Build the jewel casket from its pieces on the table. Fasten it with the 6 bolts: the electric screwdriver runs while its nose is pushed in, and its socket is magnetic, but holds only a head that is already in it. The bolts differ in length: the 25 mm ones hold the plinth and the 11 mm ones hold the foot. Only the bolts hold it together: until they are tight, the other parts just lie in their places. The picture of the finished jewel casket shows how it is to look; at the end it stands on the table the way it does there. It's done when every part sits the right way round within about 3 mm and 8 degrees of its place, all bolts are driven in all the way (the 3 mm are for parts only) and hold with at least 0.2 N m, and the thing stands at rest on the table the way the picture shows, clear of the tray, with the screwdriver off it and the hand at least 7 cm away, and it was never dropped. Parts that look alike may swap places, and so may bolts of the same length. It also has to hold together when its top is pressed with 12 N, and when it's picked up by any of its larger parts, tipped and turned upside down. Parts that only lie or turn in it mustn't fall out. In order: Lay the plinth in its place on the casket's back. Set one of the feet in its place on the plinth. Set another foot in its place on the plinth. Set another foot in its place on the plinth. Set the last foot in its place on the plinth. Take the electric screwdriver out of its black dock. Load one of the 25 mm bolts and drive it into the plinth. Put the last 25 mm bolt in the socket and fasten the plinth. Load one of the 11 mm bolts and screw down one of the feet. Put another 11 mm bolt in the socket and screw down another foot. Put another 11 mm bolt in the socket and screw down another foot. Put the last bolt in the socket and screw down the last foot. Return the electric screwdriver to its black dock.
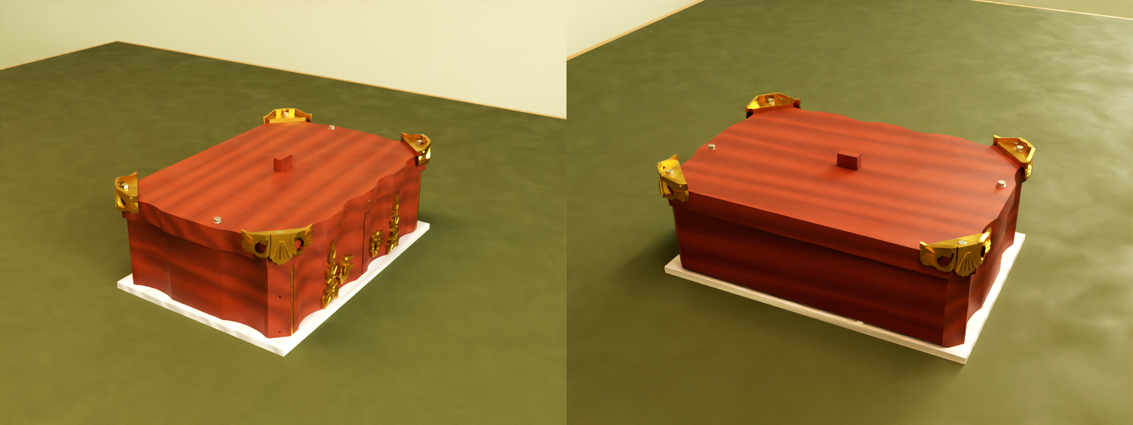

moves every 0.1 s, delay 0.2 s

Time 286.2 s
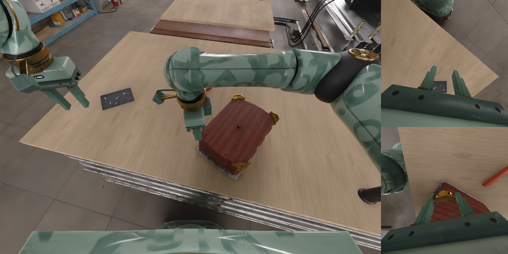C556 R506598314514599500494501600052e570543307 L421579321501600500401501483039e374547270 E500556

hold
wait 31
R503505499501500500500
R507514499
R508517499
R507516499500499501500
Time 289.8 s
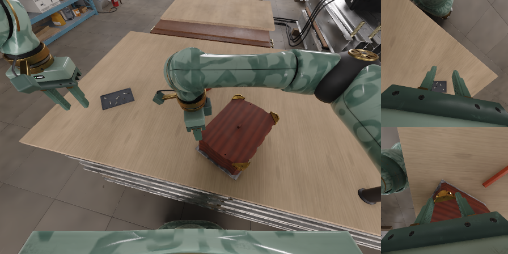C556 R507600314514599501494500600052e572546306 L420579321501600500401501483039e374547271 E500556

R504512499
R502506499 L500500499
R501502499
R501501500
R502501500
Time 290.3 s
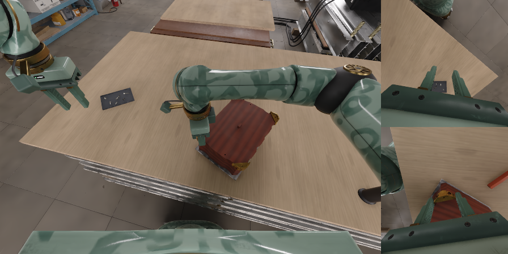C556 R509607313513599501493500600052e574550305 L420579321501600500401501483039e374547270 E500556

hold
R502501499
R503501500
R503500500
R503499499
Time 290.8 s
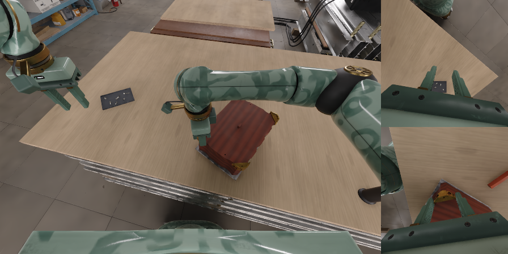C556 R510607314513599501493499600052e575550305 L420579321501600500401501483039e374547270 E500556

R504500499
R504501498
hold
R503501499e500503499
R503501500
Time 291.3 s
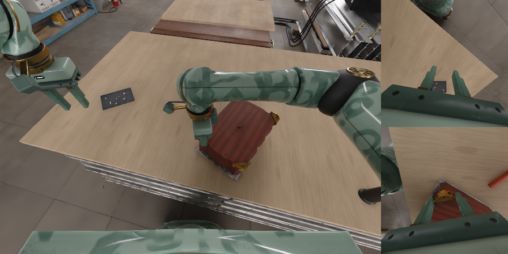C556 R511607314512599502493499600052e576551305 L420579321501600500401501483039e374547270 E500556

R503501501
R502501501
hold
R501502500
hold
